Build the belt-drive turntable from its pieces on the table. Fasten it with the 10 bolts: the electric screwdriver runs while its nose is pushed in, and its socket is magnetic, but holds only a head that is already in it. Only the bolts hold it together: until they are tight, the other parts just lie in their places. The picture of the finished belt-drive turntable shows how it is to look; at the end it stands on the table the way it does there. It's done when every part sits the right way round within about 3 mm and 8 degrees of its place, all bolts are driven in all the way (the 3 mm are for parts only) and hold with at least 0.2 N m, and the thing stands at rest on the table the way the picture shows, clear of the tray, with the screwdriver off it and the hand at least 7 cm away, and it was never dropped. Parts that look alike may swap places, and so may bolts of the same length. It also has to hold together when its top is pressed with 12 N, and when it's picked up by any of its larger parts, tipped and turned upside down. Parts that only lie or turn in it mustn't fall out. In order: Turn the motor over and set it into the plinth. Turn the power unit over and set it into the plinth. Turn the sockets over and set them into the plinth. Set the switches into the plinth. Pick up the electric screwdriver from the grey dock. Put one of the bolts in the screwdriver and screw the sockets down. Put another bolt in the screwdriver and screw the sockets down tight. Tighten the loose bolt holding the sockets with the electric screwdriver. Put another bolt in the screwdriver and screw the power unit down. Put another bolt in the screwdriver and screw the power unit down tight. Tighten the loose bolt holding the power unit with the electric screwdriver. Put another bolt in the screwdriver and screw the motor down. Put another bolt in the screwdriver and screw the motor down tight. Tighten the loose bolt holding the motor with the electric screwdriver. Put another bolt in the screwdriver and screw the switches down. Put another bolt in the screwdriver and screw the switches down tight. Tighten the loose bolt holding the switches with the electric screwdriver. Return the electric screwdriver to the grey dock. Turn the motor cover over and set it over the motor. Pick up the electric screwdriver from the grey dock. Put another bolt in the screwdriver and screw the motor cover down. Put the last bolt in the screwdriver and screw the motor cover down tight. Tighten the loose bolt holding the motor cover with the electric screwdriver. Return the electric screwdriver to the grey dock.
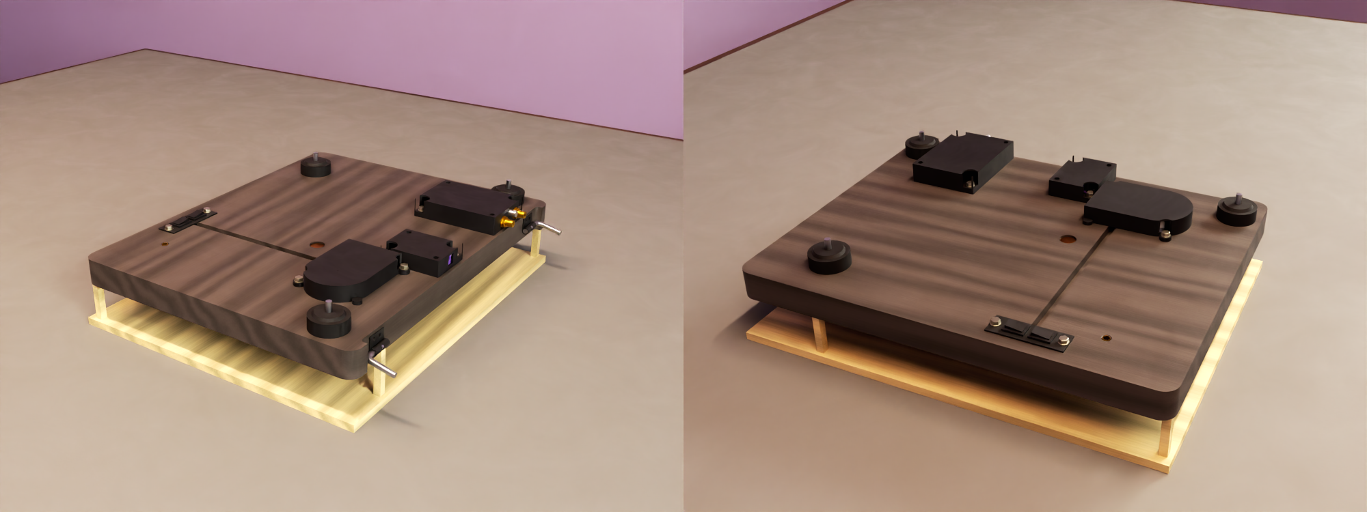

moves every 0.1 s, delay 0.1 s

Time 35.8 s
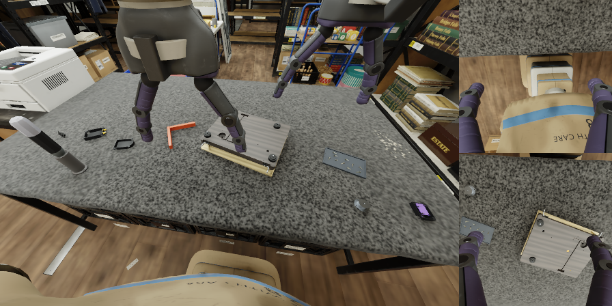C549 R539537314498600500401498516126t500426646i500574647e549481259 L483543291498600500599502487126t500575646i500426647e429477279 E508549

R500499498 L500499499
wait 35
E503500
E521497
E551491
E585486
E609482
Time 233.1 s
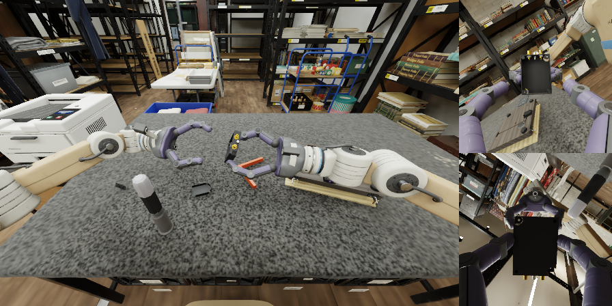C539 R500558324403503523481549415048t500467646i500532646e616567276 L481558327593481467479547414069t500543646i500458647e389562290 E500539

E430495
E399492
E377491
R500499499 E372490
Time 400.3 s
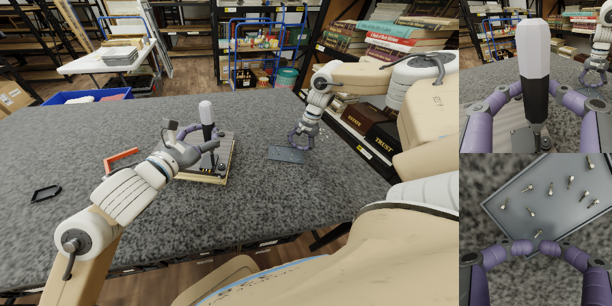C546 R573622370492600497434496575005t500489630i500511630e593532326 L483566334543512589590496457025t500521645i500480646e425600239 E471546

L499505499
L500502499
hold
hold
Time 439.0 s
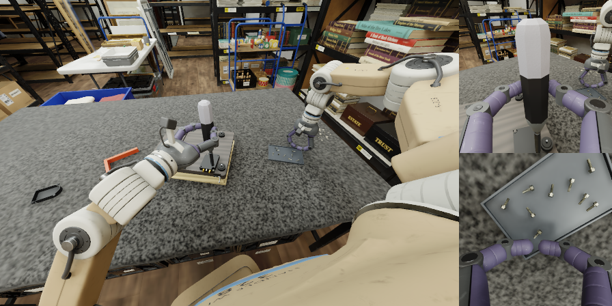C546 R572622370491600497432496573005t500489630i500511630e593533326 L483565334543512589590496457025t500521645i500479646e426600240 E471546

R499498498506527499500
R499498497508539499500
R499497497508543499500e514503491
R499497498507534499500
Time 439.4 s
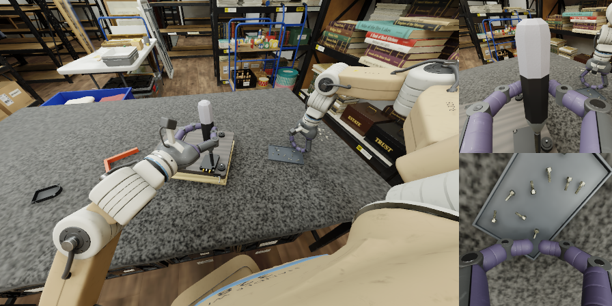C546 R571622370495599509468490594005t500489630i500511630e598535323 L483565334543512589590496457025t500521645i500479646e426600240 E471546

R499498499504516500500
hold
hold
R500498498500500500500
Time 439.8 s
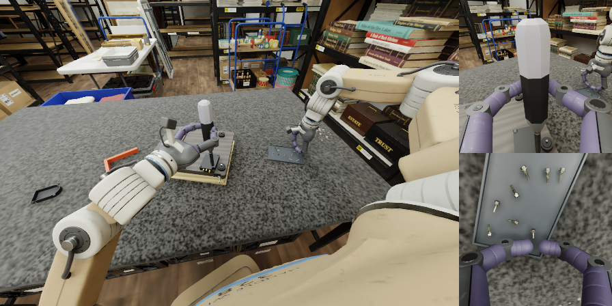C546 R571622371497599514490486598005t500489630i500511630e601535321 L482565334543512589590496457025t500521645i500479646e426600240 E471546

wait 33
Li500543474
hold
hold
hold
hold
hold
hold
hold
hold
R500498499497488500500
R500498499494471501500
R500499499492463502500
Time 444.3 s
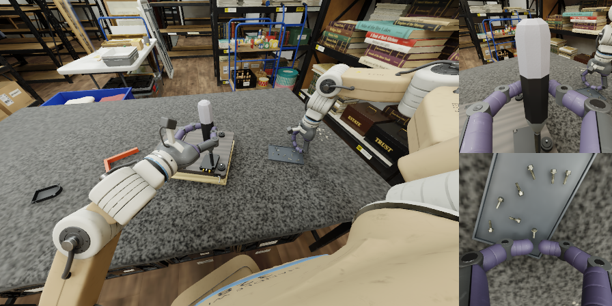C546 R571622371496599510477489597005t500489630i500511630e600535322 L482565334543512589590496457025t500521645i500479646e426600240 E471546

R500499499492461501500
R500498499495472501500e480494511
Le499499503
R500498498500498500500
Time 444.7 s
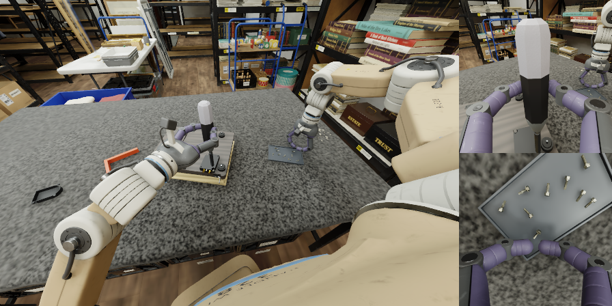C546 R572623371491600498436496577005t500489630i500511630e594534326 L482566334543512589590496457025t500521645i500479646e426600239 E471546

hold
R499497499
hold
hold
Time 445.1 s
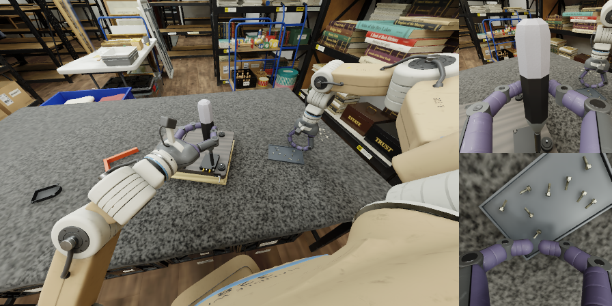C546 R572622370491600498435496576005t500489630i500511630e593533326 L483565334543512589590496457025t500521645i500479646e426599240 E471546

hold
hold
hold
hold
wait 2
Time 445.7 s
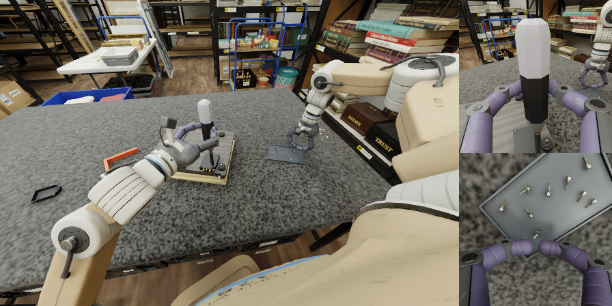C546 R572622370491600498435496576005t500489630i500511630e593533326 L483565334543512589590496457025t500521645i500479646e426599240 E471546

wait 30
R500501499
R499506499500501500500
R499509498
R499509498
R500506498
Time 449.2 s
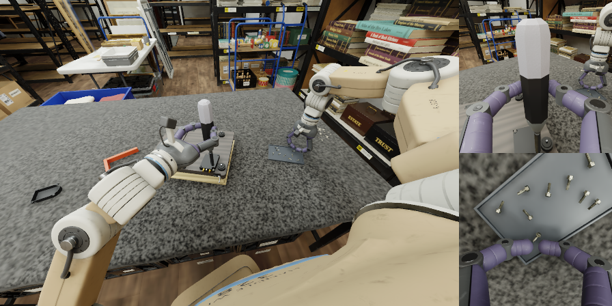C546 R572624370491600497436496577005t500489630i500511630e593534327 L483565334543512589590496457025t500521645i500479646e426599240 E471546

hold
hold
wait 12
R499499499t500503500i500497500
Rt500505500i500495500
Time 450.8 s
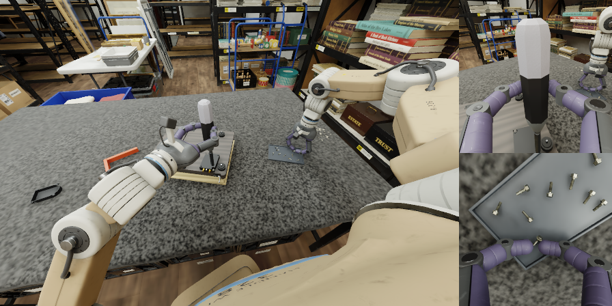C546 R572627370491600498436496577005t500489630i500511630e593535327 L483565334543512589590496457025t500521645i500479646e426599240 E471546

R500499498
Rt500504500i500495500 Li500543475
Rt500500499i500498499
Rt500501499i500496498
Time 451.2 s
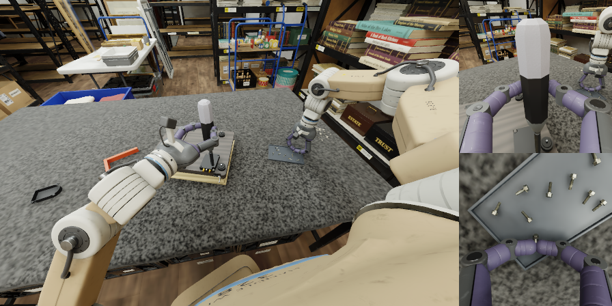C546 R572627371491600498436496577000t500493630i500507631e593535327 L483565334543512589590496457025t500521645i500479646e426599240 E471546

hold
Rt500502499
hold
hold
